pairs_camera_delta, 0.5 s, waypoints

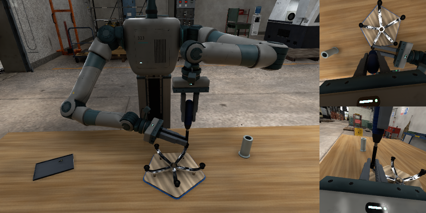R 106 149 811, 94 32 -15, -29 44 -85, 15. L 114 46 753, 1 90 44, -100 2 -1, 31. Camera 586, -1 -89 -46

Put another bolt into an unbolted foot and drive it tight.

R: position x=+0 y=+8 z=+5 rotation rx=+0.6 ry=-0.7 rz=+1.3 grip=-1 | L: position x=+0 y=+6 z=+3 rotation rx=+1.0 ry=+0.0 rz=+0.0 grip=-16
